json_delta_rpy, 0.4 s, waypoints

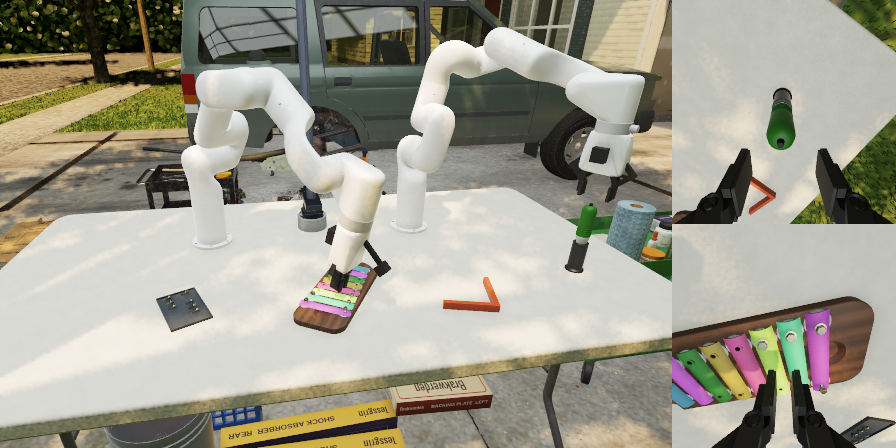R 478 10 837, -10 -20 -97, 73 -68 6, 14. L 424 694 999, 0 0 -100, 87 50 0, 60. Camera 1308 -144 1360, -90 16 -41, 17 99 0

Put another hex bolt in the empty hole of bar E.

{"right": {"position": {"x": -12.9, "y": -80.8, "z": 6.5}, "rotation": {"roll": -4.1, "pitch": -10.0, "yaw": -22.7}, "grip": 0.15}, "left": {"position": {"x": 0.0, "y": 0.0, "z": 0.1}}}
